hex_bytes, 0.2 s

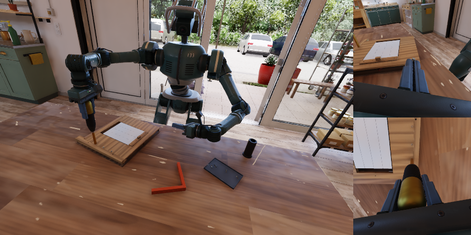R -346 366 599, -1 100 0, -22 0 -98, 36. L 30 460 698, -85 16 49, 52 31 80, 2. Base. Camera 563, 4 51 86, 100 -8 0

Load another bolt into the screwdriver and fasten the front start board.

7FD8037BE800800800FF5800800800800800800FFF800800800
